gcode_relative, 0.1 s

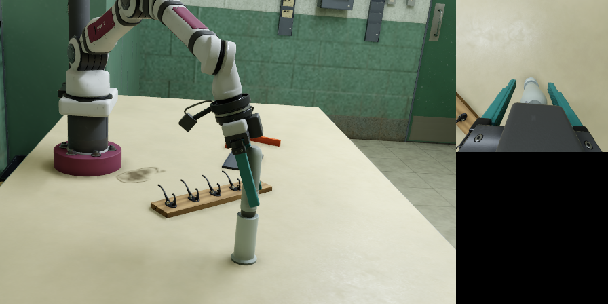R 372 -464 895, 33 -6 -94, -17 -99 0, 66. Camera 238 -1351 1252, 9 95 -31, 99 -7 8

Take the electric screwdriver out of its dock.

G4 P0
